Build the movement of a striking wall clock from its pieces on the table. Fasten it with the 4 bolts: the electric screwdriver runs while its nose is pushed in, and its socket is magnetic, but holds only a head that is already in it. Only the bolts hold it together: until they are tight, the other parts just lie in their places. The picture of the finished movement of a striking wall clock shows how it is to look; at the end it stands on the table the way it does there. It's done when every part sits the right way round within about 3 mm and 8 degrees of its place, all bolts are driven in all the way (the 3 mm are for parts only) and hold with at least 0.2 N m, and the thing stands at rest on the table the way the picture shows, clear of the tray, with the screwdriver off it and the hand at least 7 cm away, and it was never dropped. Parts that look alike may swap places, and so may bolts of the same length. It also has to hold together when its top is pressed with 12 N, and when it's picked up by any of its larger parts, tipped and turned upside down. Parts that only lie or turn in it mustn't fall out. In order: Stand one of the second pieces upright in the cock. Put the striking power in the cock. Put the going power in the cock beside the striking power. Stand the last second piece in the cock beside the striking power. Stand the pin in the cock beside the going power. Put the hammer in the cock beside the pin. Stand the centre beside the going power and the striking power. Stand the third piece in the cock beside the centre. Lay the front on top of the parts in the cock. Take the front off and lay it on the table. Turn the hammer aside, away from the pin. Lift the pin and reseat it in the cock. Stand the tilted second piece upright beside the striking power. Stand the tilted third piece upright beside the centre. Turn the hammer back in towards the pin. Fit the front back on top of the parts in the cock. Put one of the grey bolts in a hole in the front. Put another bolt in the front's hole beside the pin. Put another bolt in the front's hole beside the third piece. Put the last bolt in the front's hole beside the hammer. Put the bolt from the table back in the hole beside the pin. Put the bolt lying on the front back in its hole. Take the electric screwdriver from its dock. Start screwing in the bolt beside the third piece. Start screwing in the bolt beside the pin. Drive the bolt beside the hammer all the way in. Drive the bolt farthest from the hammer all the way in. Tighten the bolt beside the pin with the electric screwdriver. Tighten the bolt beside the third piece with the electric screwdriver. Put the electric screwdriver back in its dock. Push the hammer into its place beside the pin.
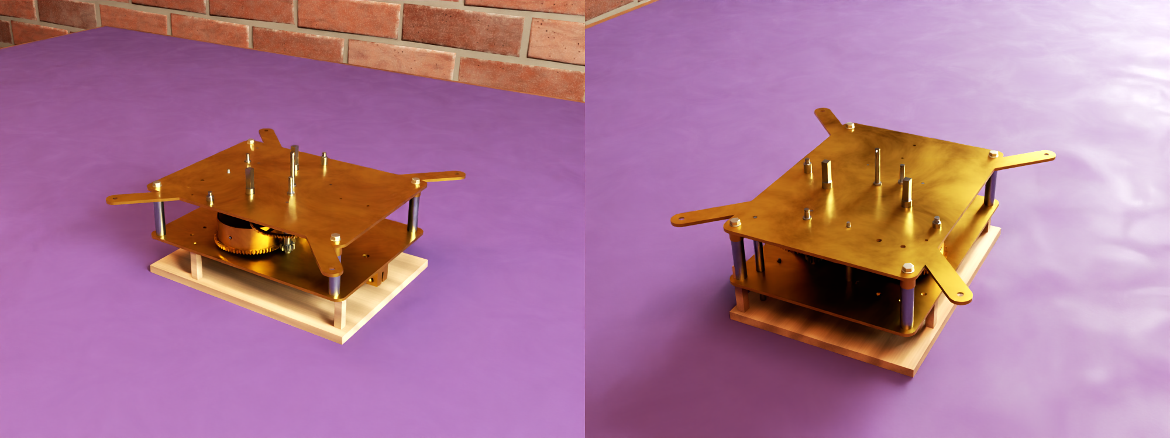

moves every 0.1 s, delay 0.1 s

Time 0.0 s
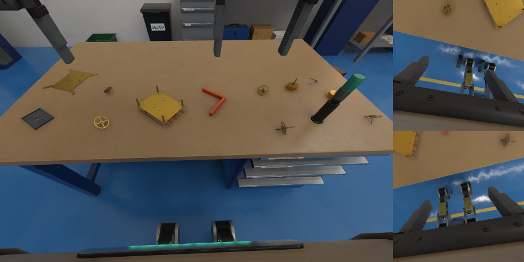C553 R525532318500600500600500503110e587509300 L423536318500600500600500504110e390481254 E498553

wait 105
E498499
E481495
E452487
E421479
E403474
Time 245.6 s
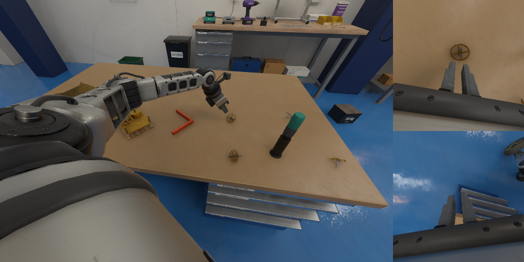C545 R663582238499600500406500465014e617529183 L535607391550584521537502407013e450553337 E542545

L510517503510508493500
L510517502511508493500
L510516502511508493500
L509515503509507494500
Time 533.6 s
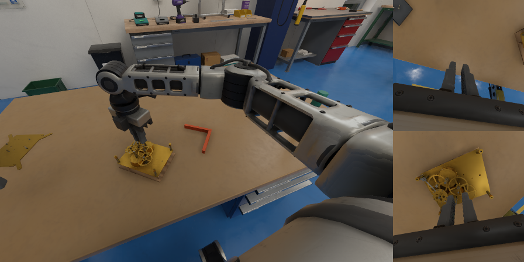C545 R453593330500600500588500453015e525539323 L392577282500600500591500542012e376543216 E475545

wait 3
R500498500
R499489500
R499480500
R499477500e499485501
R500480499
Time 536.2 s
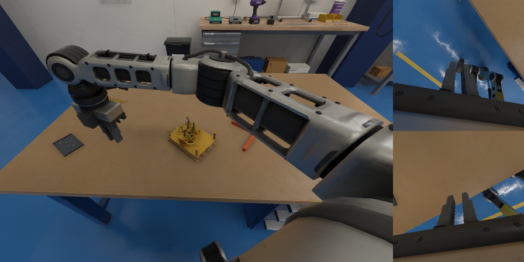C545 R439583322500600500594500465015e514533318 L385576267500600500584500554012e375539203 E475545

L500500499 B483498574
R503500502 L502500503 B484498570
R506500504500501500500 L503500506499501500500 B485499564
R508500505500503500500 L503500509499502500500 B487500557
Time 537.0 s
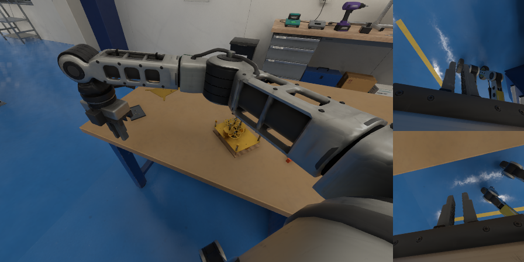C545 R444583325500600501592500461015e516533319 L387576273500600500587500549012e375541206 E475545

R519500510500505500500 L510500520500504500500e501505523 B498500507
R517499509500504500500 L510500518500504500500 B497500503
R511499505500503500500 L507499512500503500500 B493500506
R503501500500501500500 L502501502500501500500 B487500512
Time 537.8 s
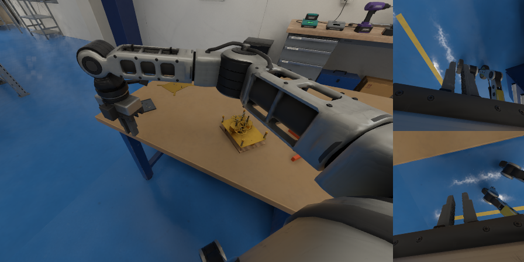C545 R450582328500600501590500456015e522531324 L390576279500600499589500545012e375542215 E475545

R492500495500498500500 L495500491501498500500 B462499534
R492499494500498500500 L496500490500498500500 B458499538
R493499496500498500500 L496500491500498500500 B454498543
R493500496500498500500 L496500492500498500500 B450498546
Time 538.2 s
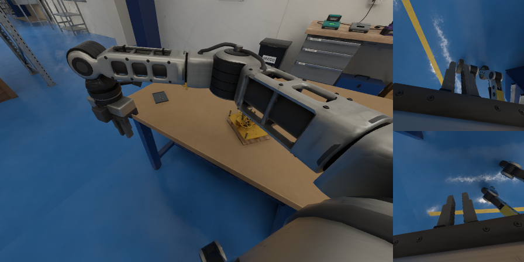C545 R446582326500600500591500458015e519531323 L389576275500600500588500547012e374541212 E475545

R493500496501498500500 L497499492500498500500 B447497549
R494500496 L497499493 B443497552
R494500497500499501500 L497500494500499500500 B440497555
R495499497500499501500 L497500494500498500500 B437497558
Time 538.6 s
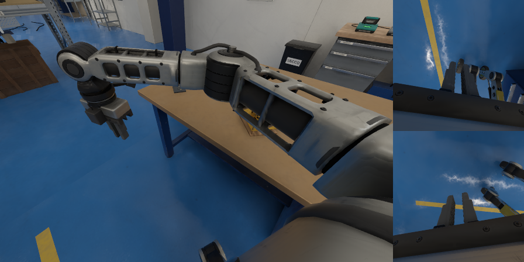C545 R443582325500600501592500461015e516531322 L387576272500600500587500549012e374540210 E475545

R495499496500498500500 L497500494 B435496560
R495500497 L497500495500499500500 B432496562
R496500497500499500500 L498499496 B430496564
R497500498 L498499495500499500500 B429496566
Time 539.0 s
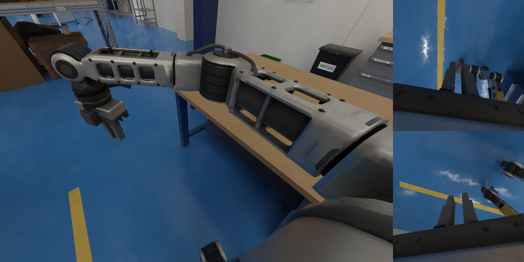C545 R441582324500600500593500463015e514531321 L386576270500600500586500551012e374539208 E475545

R497500498500499500500 L499500496 B428495567
R498500499 L499500498 B427495567
R499499499 B426495567
L500500499 B426496568
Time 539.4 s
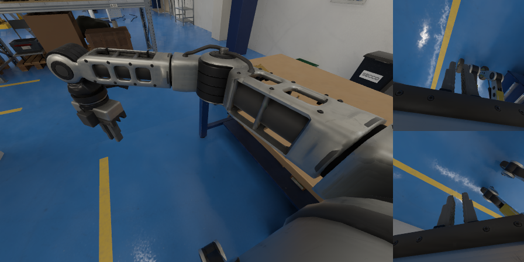C545 R440582323501600500593500464015e512531321 L385576269500600500585500552012e373539207 E475545

R499500499 L500500499 B427496568
R500500500 B428496567
L501500501 B428495566
R503500502 L502500502 B429495565
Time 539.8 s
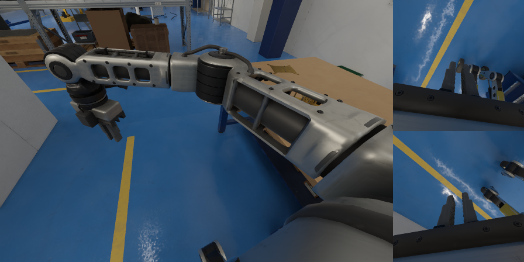C545 R439582323501600500593500463015e512531320 L385576268501600500585500552012e374538206 E475545

L502499502 B431496563
R503500502 L501499503 B434497561
R503500502500501501500 L501500504 B436497559
R504500502 L502500504500501500500 B438497557
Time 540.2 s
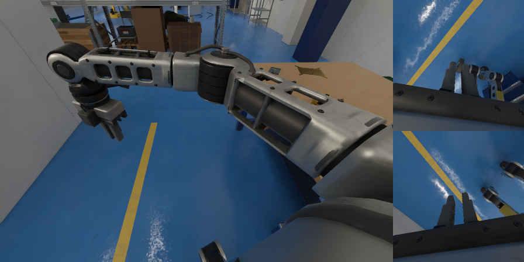C545 R441582323500600501593500463015e513531321 L385576269500600500585500552012e374539206 E475545

R504500503500501500500 L503500505 B441497554
R505500504 L503500505500501501500 B445497551
R506501504500501500500 L503500506499502500500 B448498548
R506501503500502500500 L504500507 B452498544
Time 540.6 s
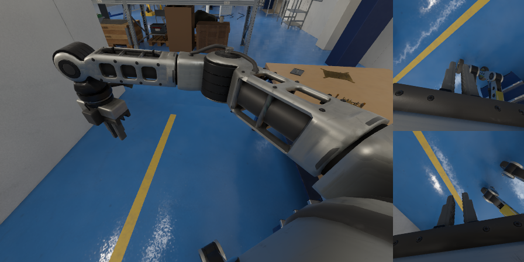C545 R442582325500600501592500462015e515531321 L386576271500600500586500551012e374540207 E475545

R505500503 L503500507500501500500 B456498540
R507500505500502500500 L504500507500502500500 B460499537
R507500505 L504500508500502500500 B464499533
R506500504500502500500 L503501508 B469499528
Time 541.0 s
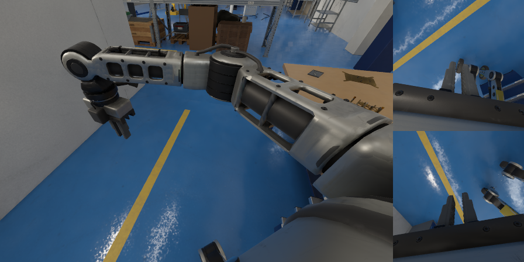C545 R445582326500600501591500459015e517532322 L388575274500600500588500548012e374541209 E475545

R508500505 L504501508500502500500 B474499523
R509501505499502500500 L505500509 B480500519
R508501504499502500500 L504500509500502500500 B485500515
R507500504500502500500 L504500508500502500500 B489500510
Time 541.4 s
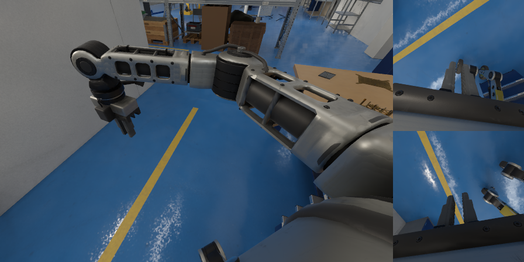C545 R448582328500600501590500457015e520532322 L390575278500600500589500546012e375542211 E475545

R508500504500502500500 L505500508500502500500 B494500505
R509500505500502500500 L505500509500502500500 B498500500
R509501506500503500500 L505501511500503500500 B500500493
R510501505500503500500 L506501512500503500500 B500500485
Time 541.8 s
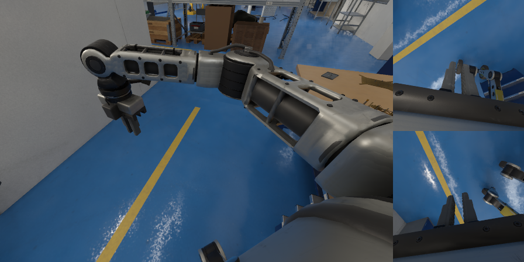C545 R452582330500600501589500454015e523532323 L392576281500600500590500543012e376543214 E475545

R513500505500503500500 L507500512500503501500 B500500478
R514500505499503500500 L508499512500503501500 B500500470
R513500506499503500500 L508500513500503500500 B500500463
R513500505500503500500 L508500513500504500500 B500500456
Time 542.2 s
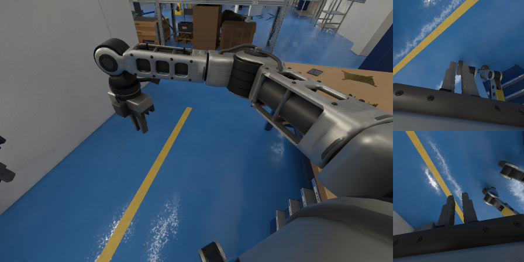C545 R458582332500600500586500450015e527533325 L395575287500600500592500539012e377544218 E475545

R513500505500503500500 L508500512500504500500 B500500450
R512500505500503500500 L508500511500503500500 B500500444
R511500504500503500500e511497502 L508500511500502500500 B500500438
R511500503500503500500 L507500510500502500500 B500500433
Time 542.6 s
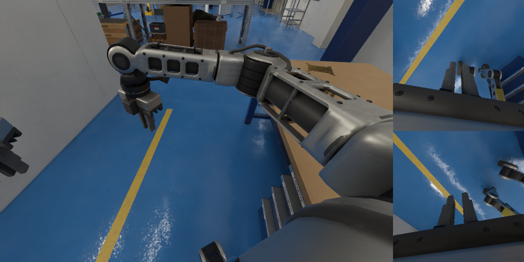C545 R463582334500600500584500446015e531534327 L398576292500600499594500534012e379545223 E475545

R510500504500503500500 L507500509500503500500 B500500429
R509501503 L506501507 B500500426
R508500502500502500500 L505500507500502500500 B500500423
R507500502 L504500505 B500500420
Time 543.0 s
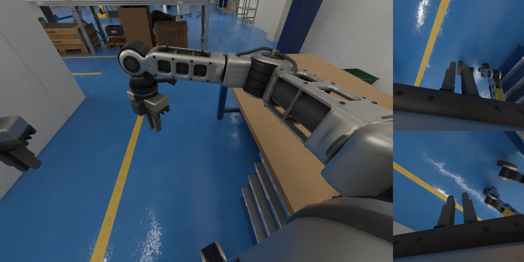C545 R467584335500600500582500443015e535535328 L401578296500600499595500531012e380546227 E475545

R505499502500501500500 L504499505501501500500 B500500418
R504500501 L503499504501501500500 B500500417
R503500500500501500500 L502500502 B500500417
L501500501 B500500418
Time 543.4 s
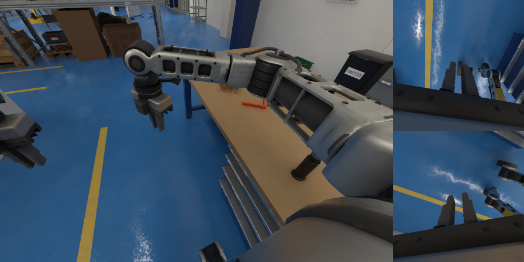C545 R469584336500600500581500441015e537535328 L402578298500600500596500529012e381546229 E475545

L500500500 B500500419
R498500500 L499500499 B500500421
R497500499500499499500 L498500497 B500500424
R496500498 L497500496500499500500 B500500428
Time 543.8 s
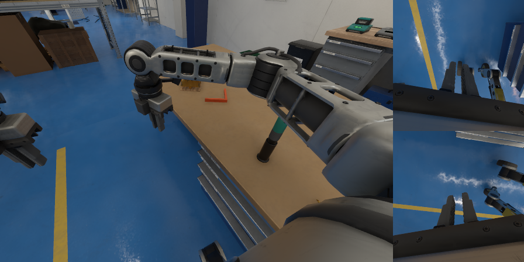C545 R469584336500600500581500441015e538535328 L402578298500600500596500529012e381546229 E475545

R495500498500499500500 L496499495 B500500431
R494500499500498500500 L496500494500498500500 B500500436
R492500498500498500500 L496500493500498500500 B500500441
R490499497500498500500 L494500492500498500500 B500500447
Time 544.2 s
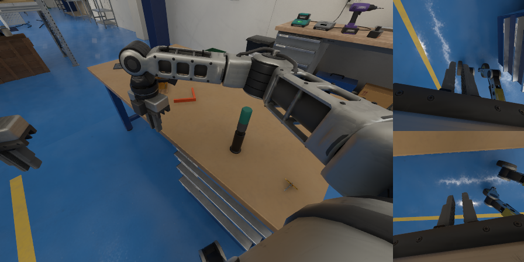C545 R467584335500600500582500443015e536535327 L401578295500600500595500531012e380546228 E475545

R490499497500498500500 L493500491500498500500 B500500453
R490500496500497500500 L493500490500497500500 B500500460
R489500495500497500500 L493500489500497500500 B500500467
R487500495500497500500 L492500489500497500500 B500500474
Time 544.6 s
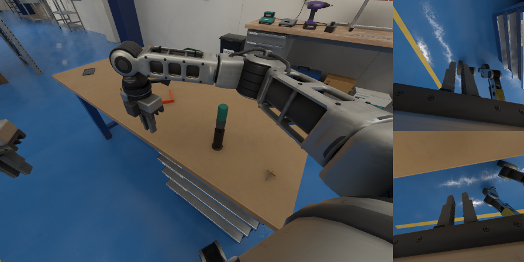C545 R462584334500600500584500446015e533535326 L398577291500600499594500535012e379546225 E475545

R487500495501497500500 L492500488500497500500 B500500481
R487500495501497500500 L492500487500497500500 B500500489
R487500495500496500500 L492500487500496500500
R487500495500497500500 L492500488500497500500
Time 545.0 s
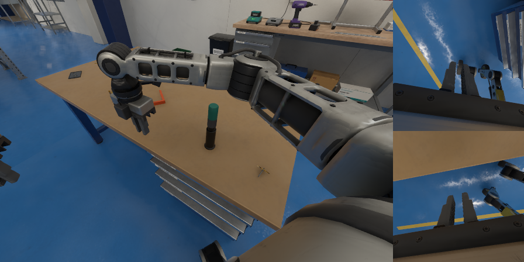C545 R457584331500600501587500450015e529535325 L394577286500600500592500539012e377545220 E475545

R490500496500498500500 L494500491500498500500
R495500497 L497500495
hold
R499500499 L500500499
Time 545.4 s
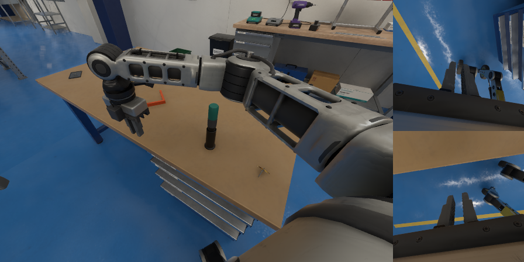C545 R453584330500600501588500453015e525535323 L392577283500600500591500542012e377544216 E475545

R499500500
hold
hold
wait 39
R504499500499501501503
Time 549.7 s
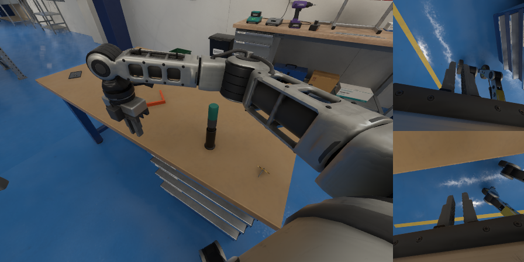C545 R453584330500600501588500453015e525535323 L392577282500600500591500542012e377544216 E475545

R518495500497503503500
R533490501495506505497
R544487502493508506500
R549487502491509506496
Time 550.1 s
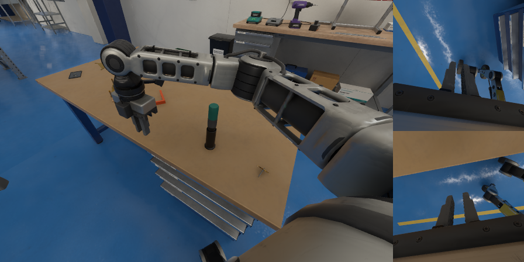C545 R458582330497600498586501450018e534536326 L392578282500600500591500542012e377544216 E475545

R551489502490509506500
R551491502489509506500e560503496
R551493502489510506500
R552495501489510506500
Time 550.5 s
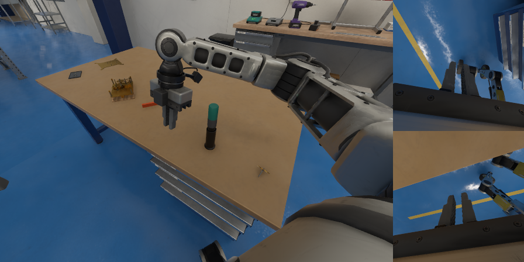C545 R482576331485598484578502437013e560538327 L392577282500600500591500542012e377544216 E475545

R552497499488509506500
R551499497488509505500
R552502498488509505500
R552506499487509505500
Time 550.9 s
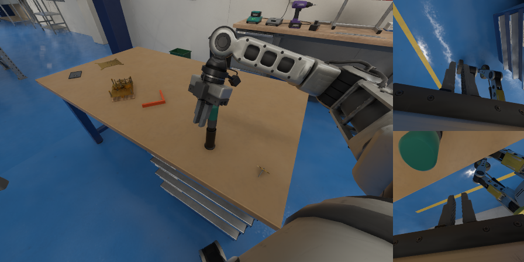C545 R505575331473592471568497426013e584540319 L392577282500600500591500542012e377544216 E475545

R552510499487509504500
R550514498488508504500
R549516498488508504500
R547517498488507503500
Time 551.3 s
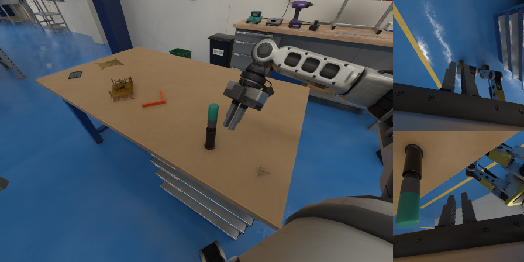C545 R527579330462583460558487419013e603538305 L392577282500600500591500542012e377544216 E475545

R545519499488507503500
R542523500488506503500
R540528499489505502500
R539532497489505501500
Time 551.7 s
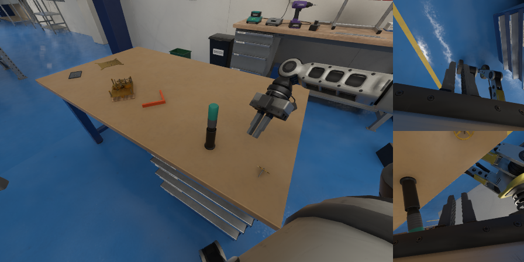C545 R547587330452572450550475417013e610536297 L392577282500600500591500542012e377544216 E475545

R538536498490505501500
R536536499490504502500
R532531499491504502500
R524523498494503501500
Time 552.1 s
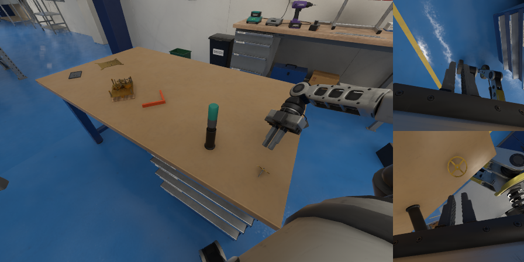C545 R564602329446562443545463418013e610540296 L392577282500600500591500542012e377544216 E475545

R512512498
R503503499499500499500
R500500500
hold
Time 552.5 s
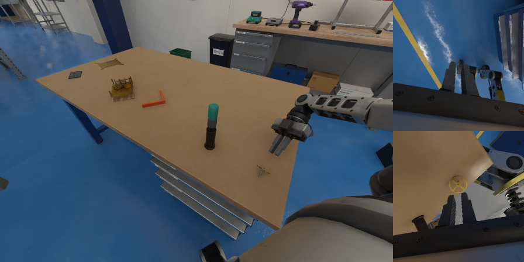C545 R570608328444558441543459419013e608543298 L392577282500600500591500542012e377544216 E475545

hold
hold
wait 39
R502500499 L501500502 B500500492
R508500495500502500500 L505500508500502500500 B499500476
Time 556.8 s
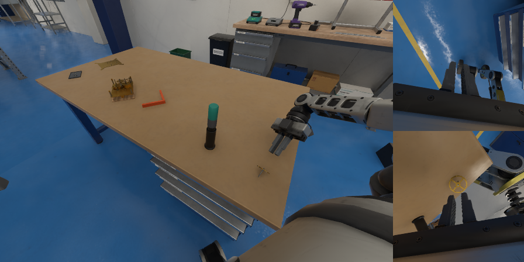C545 R570608329445558441543459419013e608543298 L392577282500600500591500542012e377544216 E475545

R518500489500505500500 L512500518500505500500 B499500458
R525500484500507500500 L516499524500507500500 B498500446
R522500486500506500500 L514500522500506500500 B498500443
R512500491 L508500512 B498500450
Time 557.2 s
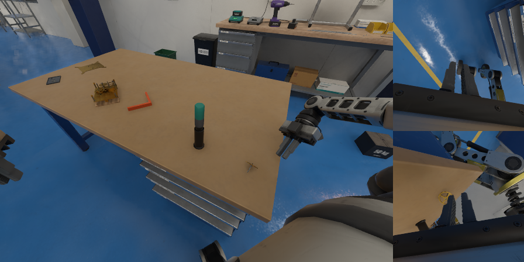C545 R577608324441559444537459417013e612539293 L397577289500600500593500536012e378546223 E475545

R499500500500500500500 L499500499500500500500 B499500464
R486500509500496500500 L490500487500496500500 B500500482
R478500515500494500500 L485500478500494500500
R477500515500494500500e487511516 L485501477500494500500
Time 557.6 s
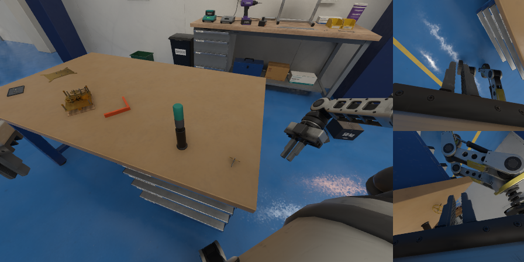C545 R577608324441559445537459417013e612539293 L397577290500600499593500536012e378546224 E475545

R484500510500496500500 L490500483501496500500
R492500505500498500500 L496500491500498500500
R498500501500499500500
hold
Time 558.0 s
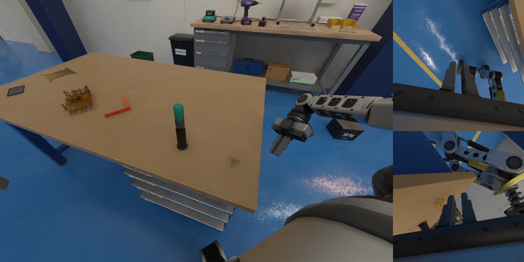C545 R570608328444558441542459419013e608542298 L392578282500600500591500541012e377545216 E475545

R500500500
hold
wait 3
R494500503501498501500
R484500508502495502500
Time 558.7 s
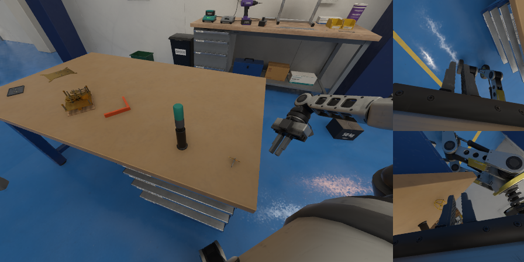C545 R570608328444558441543459419013e608542298 L392578282500600499591500542012e377545216 E475545

R473500514502491502500
R466501517503489503500
R463501518503488504500
R464501518503488504500
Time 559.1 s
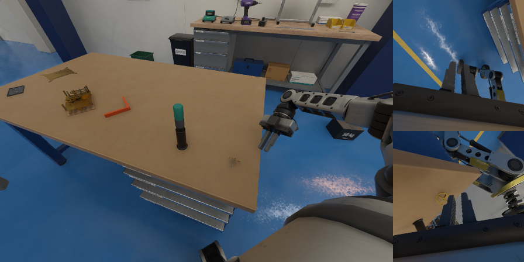C545 R560609334450559437554463424013e601547304 L392578282500600499591500542012e377545216 E475545

R468500516502490504500
R474500513502492503500
R483500508501495502500
R493501504501498501500
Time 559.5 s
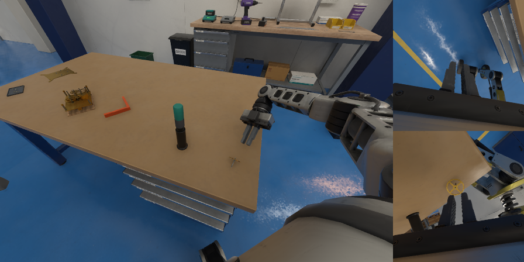C545 R546609341457558431567469432013e588552313 L392578282500600499591500542012e377545216 E475545

hold
R501500500
hold
hold
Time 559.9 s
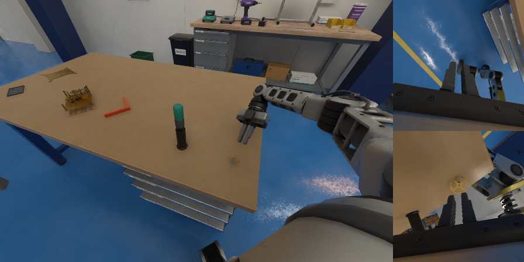C545 R544609342457558431568471433013e586553314 L392578282500600499591500542012e377545216 E475545

hold
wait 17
R498503496
R494509488
R491514483
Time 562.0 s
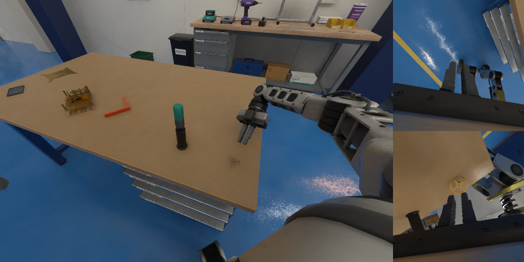C545 R544609341457558431568470433013e586553314 L392578282500600499591500542012e377545216 E475545

R490515482500501500500
R491514483
R493511486
R494508490
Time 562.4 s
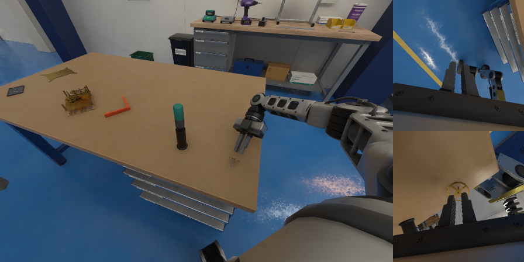C545 R540615333457558431568470433013e590555311 L392578282500600499591500542012e377545216 E475545

R495507491
R496506493
R498503497
hold
